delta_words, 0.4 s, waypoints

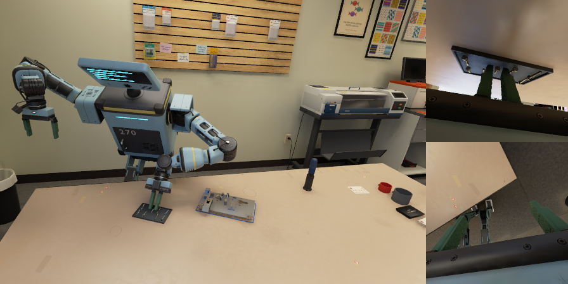R -722 440 1024, 0 100 0, -100 0 7, 110. L -216 712 919, -14 76 -63, 98 0 -21, 15. Base. Camera 731, 3 38 92, 100 -7 0

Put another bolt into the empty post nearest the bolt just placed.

R right 0 L right 0 close 9 B500500500
